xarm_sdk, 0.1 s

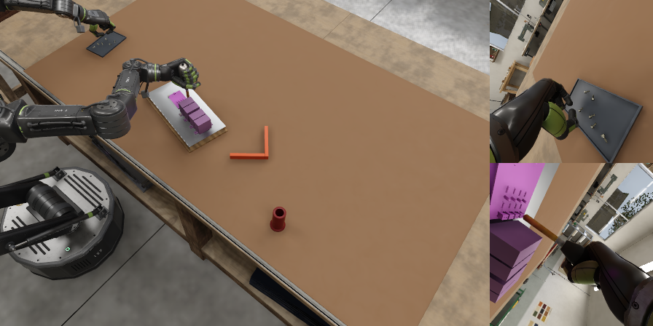R 583 -457 917, 15 -98 -12, 98 17 -11, 0, tips 37 65 102, 20 35 72, 5 34 71, -9 30 67, -21 29 64. L 631 163 781, 11 18 -98, -93 36 -4, 1, tips 18 -35 106, 18 -58 108, 6 -44 74, -10 -40 66, -21 -39 59. Base. Camera -36 -1171 1863, 42 35 -84, 64 -77 0
right.set_servo_cartesian([583.0, -456.5, 917.2, -137.9, 80.9, 141.4])
right.set_gripper_position(0)
right.move_thumb(36.7, 65.2, 101.9)
right.move_index(19.6, 34.9, 72.0)
right.move_middle(5.4, 34.1, 71.2)
right.move_ring(-9.0, 30.0, 66.8)
right.move_little(-21.2, 28.9, 64.0)
left.set_servo_cartesian([630.7, 163.2, 781.1, -177.5, 12.0, -110.4])
left.set_gripper_position(5)
left.move_thumb(17.7, -35.4, 106.2)
left.move_index(18.5, -58.3, 108.0)
left.move_middle(6.5, -43.7, 74.3)
left.move_ring(-10.0, -40.3, 65.8)
left.move_little(-21.4, -39.2, 59.4)
base.move(0.0, 0.0, 0.0)

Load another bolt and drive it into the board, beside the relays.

right.set_servo_cartesian([584.6, -456.5, 917.8, -138.6, 80.7, 140.7])
right.move_thumb(33.6, 72.4, 97.8)
right.move_index(21.8, 43.0, 55.5)
right.move_middle(6.4, 42.1, 55.2)
right.move_ring(-9.9, 40.0, 50.9)
right.move_little(-19.6, 39.9, 49.0)
left.set_servo_cartesian([630.7, 163.3, 781.3, -177.5, 12.0, -110.4])
left.set_gripper_position(0)
left.move_thumb(17.8, -35.4, 106.9)
left.move_index(18.4, -58.1, 107.9)
left.move_middle(6.4, -43.7, 74.5)
left.move_ring(-10.0, -40.2, 65.8)
left.move_little(-21.1, -39.5, 59.4)
base.move(0.0, -0.1, 0.0)
